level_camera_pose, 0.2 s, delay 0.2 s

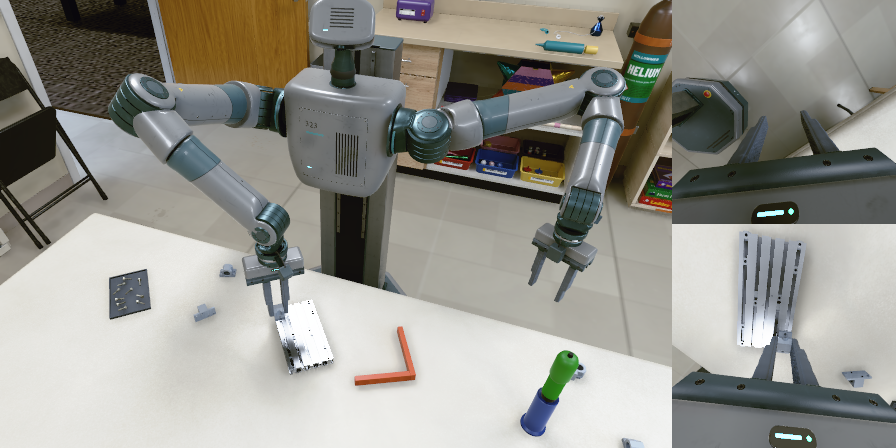R -134 848 732, 0 100 0, -95 0 -30, 23. L 540 855 808, 0 100 0, 64 0 -77, 62. Base. Camera 889, 0 63 78, 100 -1 0
R467712433500600500405500470023 L635714452500600500564500423062 B500500500

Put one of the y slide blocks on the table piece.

R466712433500600500405500470040 L635714451500600500564500423062
